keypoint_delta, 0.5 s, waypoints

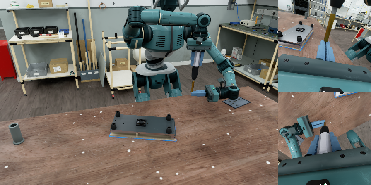R 292 350 990, 0 100 0, -100 0 6, 29. L 301 526 991, -100 7 6, 6 0 100, 3. Base. Camera 656, 0 47 89, 100 -1 0

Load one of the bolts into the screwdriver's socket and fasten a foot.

R501497500470500503527500499 L500500500501497511500497489
